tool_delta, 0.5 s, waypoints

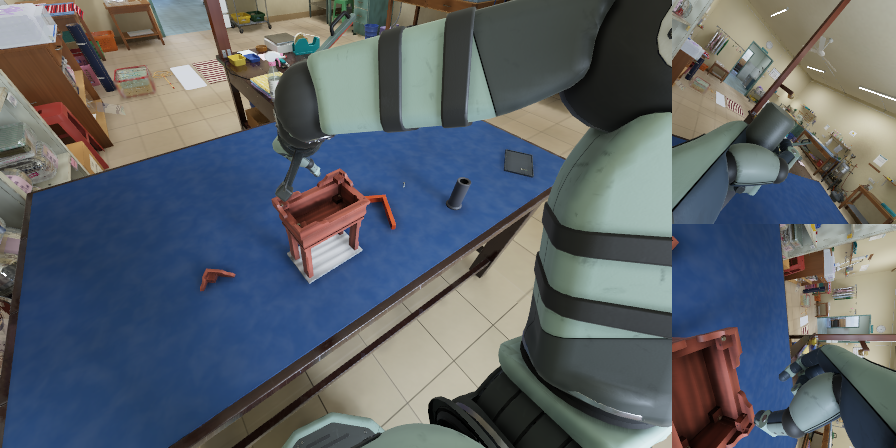R -58 309 426, 34 86 38, -75 0 67, 27, tips 12 12 105, 12 66 105, 6 37 62, -8 33 56. L -488 146 300, 85 -5 53, 53 3 -85, 0, tips 29 -55 85, 17 -33 56, 5 -32 55, -8 -30 50. Base. Head -23 48. Camera 1358, 0 74 67, 100 0 0

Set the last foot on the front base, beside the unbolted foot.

R500499500500500500499t500500500i500499500m500500500r500500500 L501501500500499500500t500498499i501494492m500493492r499492493 B504466669 E501500
